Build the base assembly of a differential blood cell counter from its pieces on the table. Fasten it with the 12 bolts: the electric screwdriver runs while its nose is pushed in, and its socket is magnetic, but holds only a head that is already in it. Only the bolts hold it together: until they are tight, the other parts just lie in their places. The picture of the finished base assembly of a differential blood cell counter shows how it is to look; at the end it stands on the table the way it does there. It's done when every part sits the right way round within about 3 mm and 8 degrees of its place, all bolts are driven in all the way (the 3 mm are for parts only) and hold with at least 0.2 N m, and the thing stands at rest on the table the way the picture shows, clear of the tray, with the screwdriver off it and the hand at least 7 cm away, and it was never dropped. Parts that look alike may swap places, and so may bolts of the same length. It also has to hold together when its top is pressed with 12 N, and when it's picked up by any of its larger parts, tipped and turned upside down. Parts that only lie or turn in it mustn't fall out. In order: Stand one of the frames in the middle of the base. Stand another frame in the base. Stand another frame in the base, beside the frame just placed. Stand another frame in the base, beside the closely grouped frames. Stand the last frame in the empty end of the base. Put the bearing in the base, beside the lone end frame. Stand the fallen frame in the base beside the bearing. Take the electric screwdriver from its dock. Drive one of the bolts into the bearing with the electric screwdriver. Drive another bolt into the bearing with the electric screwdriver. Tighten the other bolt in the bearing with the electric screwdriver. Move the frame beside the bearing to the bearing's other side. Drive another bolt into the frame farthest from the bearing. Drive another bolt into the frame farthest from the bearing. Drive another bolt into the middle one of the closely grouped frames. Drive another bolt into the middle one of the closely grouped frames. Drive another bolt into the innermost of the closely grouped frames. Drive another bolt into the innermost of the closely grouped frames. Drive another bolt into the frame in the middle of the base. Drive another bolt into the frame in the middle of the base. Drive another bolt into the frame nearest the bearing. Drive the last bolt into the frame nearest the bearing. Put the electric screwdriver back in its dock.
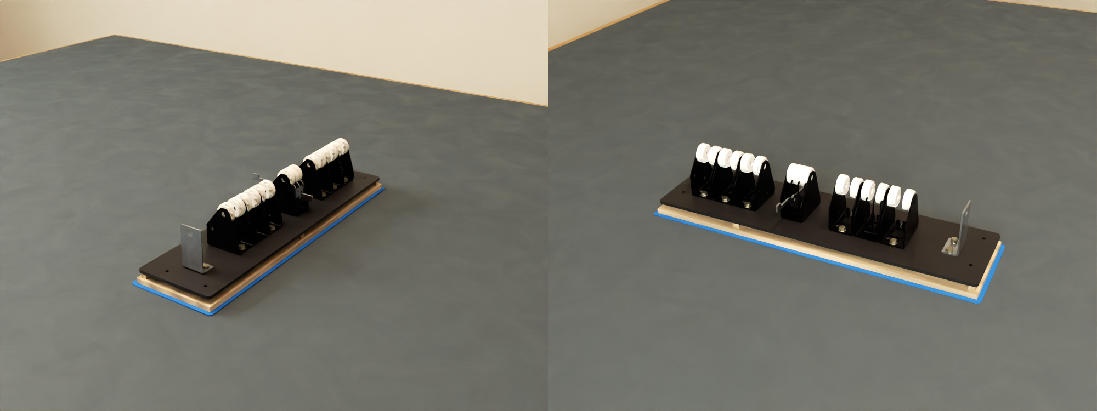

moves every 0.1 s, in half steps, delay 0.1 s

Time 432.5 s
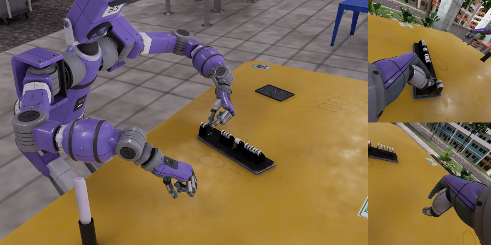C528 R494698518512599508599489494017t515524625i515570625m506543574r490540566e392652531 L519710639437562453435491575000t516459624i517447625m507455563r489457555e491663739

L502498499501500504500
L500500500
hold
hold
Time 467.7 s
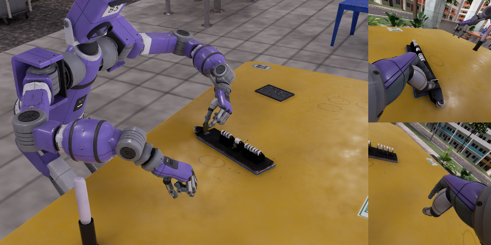C528 R494698518512599508599489495017t515524625i515570625m506543574r490540566e392652531 L516710640440570462446500584000t516463624i516443625m507456574r490460565e491664739

Lt501489497i502510497
Lt500495499i501504499m500500497r500500497
L499500502t501494498i501506498m500500497r500500497
Lm500500497
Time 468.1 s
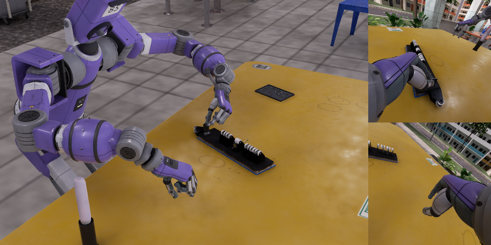C528 R494698518512599508599489495017t515524625i515570625m506543574r490540566e392652531 L516710641440570462446500584000t516459623i517447624m507456570r490460562e491664739

Lt501494498i501507498m500500497r500500497
Lm500500497
Lm500500497r500499497
Lt501493498m500500497
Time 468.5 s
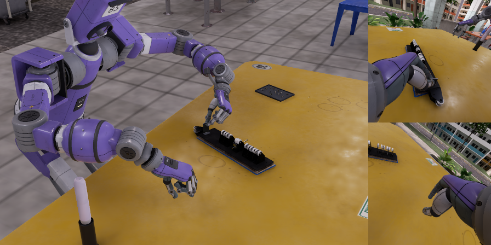C528 R494698518512599508599489495017t515524625i515570625m506543574r490540566e392652531 L516710641440570462446500584000t516459623i517447624m507456566r490459558e490664739

Lm500500497r500499498
Li501507497m500499498r500499498
Lt501492497m500499498
Lr499499499
Lr499499500
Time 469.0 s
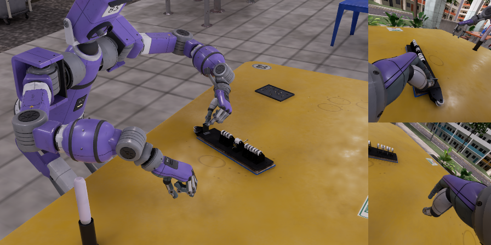C528 R494698518512599508599489495017t515524625i515570625m506543574r490540566e392652531 L516710641440570462446500584000t516459623i517447624m507455563r490458556e490664739

hold
hold
hold
hold
Lt501493498
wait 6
Lt501492497
hold
hold
hold
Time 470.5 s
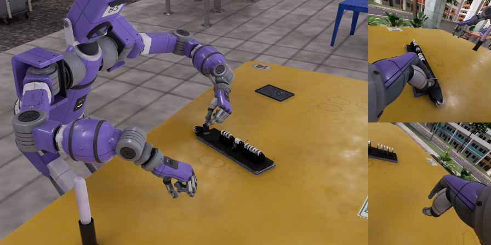C528 R493698518512599508599489495017t515524625i515570625m506543574r490540566e392652531 L516710641440570462446500584000t516459623i517447624m507455563r489457556e490664739

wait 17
L500496500
L500482500
L503466503
L516450519503500497500
L530444535505500496500
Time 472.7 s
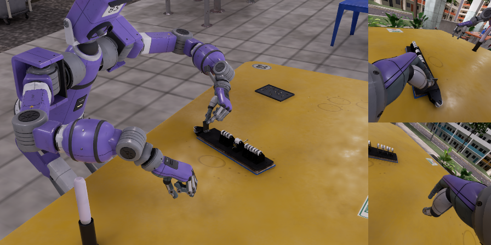C528 R493698518512599508599489494017t515524625i515570625m506543574r490540566e392652531 L517704642441571462446500584000t516459623i517447624m507455563r489457556e490661740

L548450553507500496500
L559462564509498495500
L565468569509498495500
L565470569
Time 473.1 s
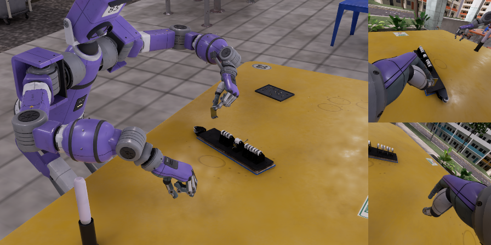C528 R494698518512599508599489495017t515524625i515570625m506543574r490540566e392652531 L529695654444575466445497584000t516459623i517447624m507455563r489457556e489658742

L565470571e510490491
L565472569
L565470569499500502500
L567470571497500505500
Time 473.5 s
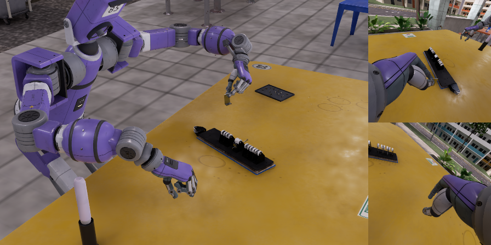C528 R493698518512599508599489494017t515524625i515570625m506543574r490540566e392652531 L541690667444575466445497584000t516459623i517447624m507455563r489457556e492657739

L564472567493502504500
L558476559493502504500
L544482546495502504500
L527486532497502503500
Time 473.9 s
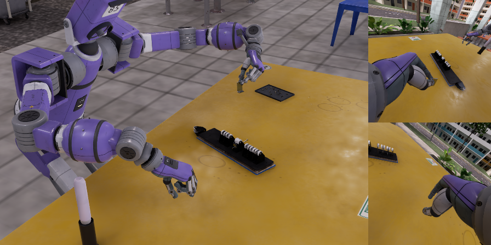C528 R494698518512599508599489494017t515524625i515570625m506543574r490540566e392652531 L554683681441571462446499584000t516459623i517447624m507455563r489457556e499657729

L513494515
L505498505
hold
hold
